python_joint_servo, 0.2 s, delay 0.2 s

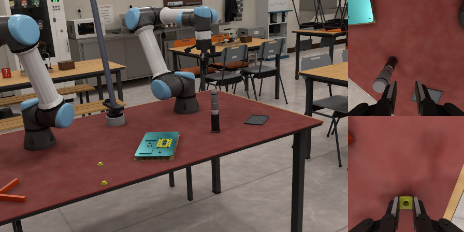R joints -57 20 118 138 90 -68, 448 -770 792, -1 0 -100, 20 -98 0, 19. L joints -11 -27 118 91 90 -143, 378 346 1055, 1 0 -100, -74 67 -1, 28. Camera 1955 -729 1427, -83 47 -30, 50 86 -6
right.servo_j([-0.989, 0.344, 2.063, 2.405, 1.575, -1.186])
right.gripper.move(0.019)
left.servo_j([-0.192, -0.476, 2.063, 1.593, 1.566, -2.497])
left.gripper.move(0.028)

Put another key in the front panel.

right.servo_j([-0.961, 0.249, 2.067, 2.314, 1.575, -1.080])
right.gripper.move(0.013)
